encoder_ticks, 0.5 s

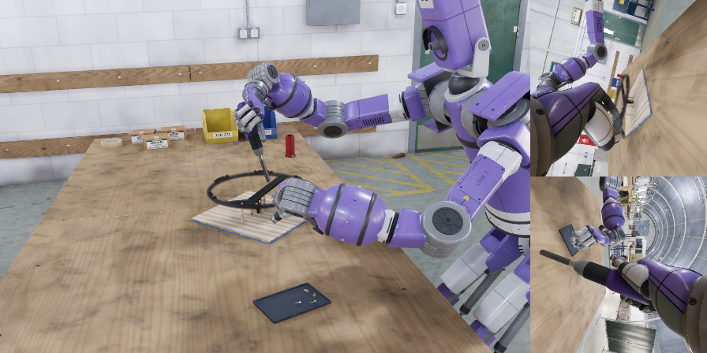R joints 100 30 -34 78 90 -69 -91, 679 -88 325, 75 29 -59, -29 95 10, 0, tips 65 95 79, 21 39 85, 5 31 72, -11 25 54. L joints 81 30 -39 76 108 -71 -108, 597 41 140, 45 -54 -71, 50 81 -30, 0, tips 18 -40 107, 19 -52 108, 7 -45 63, -10 -43 56. Torso joints 362. Base. Camera 775 1213 646, -13 -94 -32, -99 15 -4
3186,2388,1659,2935,3076,1263,1014,0,65,95,79,21,39,85,5,31,72,-11,25,54,2973,2384,1604,2914,3279,1244,822,0,18,-40,107,19,-52,108,7,-45,63,-10,-43,56,362,0,0,2048

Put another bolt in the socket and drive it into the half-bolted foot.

3284,2203,1593,2697,2997,1301,1112,0,64,96,80,21,38,78,5,33,64,-11,29,51,2891,2328,1695,2863,3369,1196,428,0,20,-51,100,22,-39,98,7,-45,63,-10,-43,56,363,0,0,2048
